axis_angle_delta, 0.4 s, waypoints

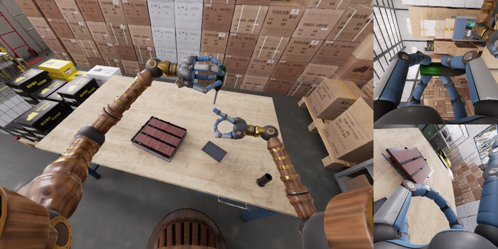R 619 -162 221, 34 92 -18, 94 -31 15, 0, tips 0 -7 162, 140 0 163, 0 7 162, -134 0 167. L 641 -140 528, -17 -98 -2, -72 14 -68, 38, tips 0 30 176, 30 2 177, -1 -27 176, -28 -2 176. Base. Head 0 50. Camera 113 -2 835, 64 0 -77, 0 -100 0

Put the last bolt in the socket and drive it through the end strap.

right position: 1.0 -0.1 2.1; rotation: 1.00 0.03 -0.01 13.6; thumb: 0.0 0.1 -0.1; index: 0.0 0.0 0.0; middle: 0.0 -0.2 -0.2; ring: 0.0 0.0 0.0
left position: 0.0 0.0 0.1; rotation: -0.86 0.10 -0.50 0.4; gripper: 2.3; thumb: -0.3 -2.1 -1.3; index: -3.0 -2.0 -1.9; middle: 1.9 3.1 -2.0; ring: 2.8 2.0 -1.8
base: 0.0 0.0 0.0
head: -0.2 0.1
